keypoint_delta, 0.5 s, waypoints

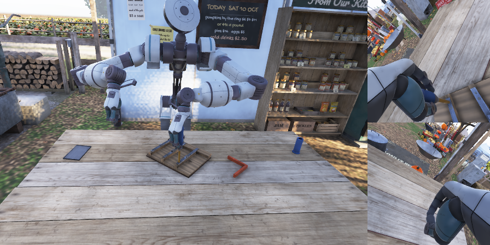R -330 496 1007, 0 100 0, -8 0 -100, 0, tips 24 51 134, 28 65 135, 9 55 83. L 8 588 976, 22 98 3, 41 -12 90, 21, tips 21 -31 153, 34 -74 154, 9 -72 154. Base. Camera 750, 2 43 90, 100 -5 0

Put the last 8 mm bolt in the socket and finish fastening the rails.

R500500500t501504498i501497499m500500500 L499501502493502486506498513t503474493i497514495m499510496 B500500500
